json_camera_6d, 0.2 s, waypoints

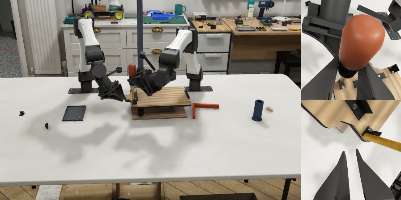R -128 -7 1660, 56 81 19, 75 -40 -53, 16. L -87 -96 1600, -84 28 46, 30 -47 83, 30. Camera 835, 0 -90 -44
{"right": {"position": [-0.128, -0.007, 1.660], "rotation": [0.355, -0.437, 0.826, 0.747, -0.399, -0.532], "gripper": 0.016}, "left": {"position": [-0.087, -0.096, 1.600], "rotation": [-0.445, -0.839, -0.314, 0.297, -0.469, 0.832], "gripper": 0.030}}

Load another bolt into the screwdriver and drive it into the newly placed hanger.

{"right": {"position": [-0.128, -0.007, 1.660], "rotation": [0.356, -0.438, 0.826, 0.747, -0.398, -0.533], "gripper": 0.016}, "left": {"position": [-0.087, -0.096, 1.600], "rotation": [-0.445, -0.839, -0.314, 0.297, -0.469, 0.832], "gripper": 0.020}}
